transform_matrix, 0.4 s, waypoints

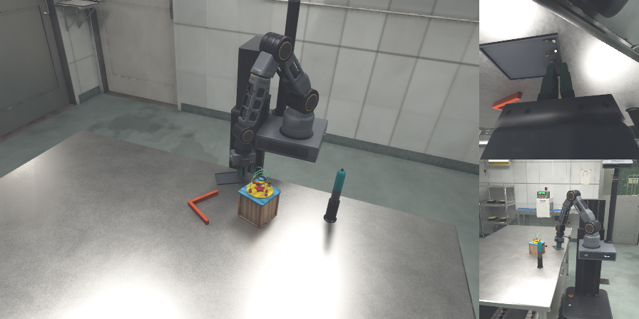R -96 -302 33, 4 -6 -100, 82 58 -1, 7. Base. Camera 270 -1441 872, -27 80 -54, 94 35 5
matrix: -0.576 0.816 0.038 -0.096 0.814 0.577 -0.064 -0.302 -0.075 -0.006 -0.997 0.033; gripper: 0.007
base: 0.000 0.000 0.000

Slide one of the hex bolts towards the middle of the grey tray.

matrix: -0.575 0.817 0.039 -0.094 0.815 0.576 -0.065 -0.303 -0.076 -0.006 -0.997 0.020; gripper: 0.009
